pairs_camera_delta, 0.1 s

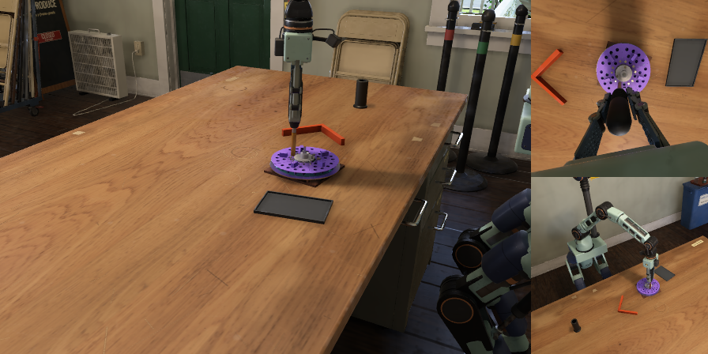R 69 -159 1198, -2 91 42, -3 42 -91, 32. Base. Camera 509, 1 -91 -42

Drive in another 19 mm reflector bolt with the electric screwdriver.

position x=+1 y=+1 z=+1 rotation rx=+0.1 ry=+0.2 rz=-0.4 grip=-32 | base forward=+0 left=+0 turn_left=+0.0
